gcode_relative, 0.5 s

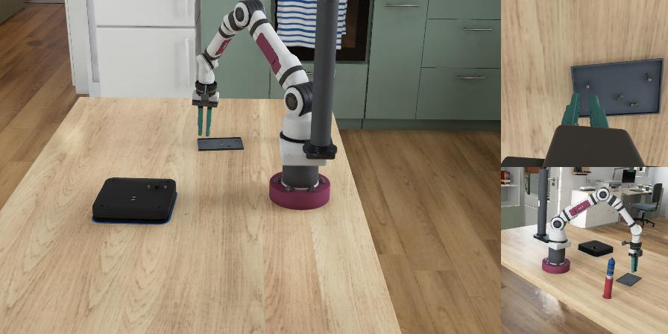R 291 -371 48, 6 -7 -100, -100 7 -7, 13. Camera 144 1802 893, 0 -91 -41, -100 0 1

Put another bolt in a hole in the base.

G91 G1 X-2.8 Y-15.2 Z-0.7 A-1.3 B2.2 C1.3 S13.2
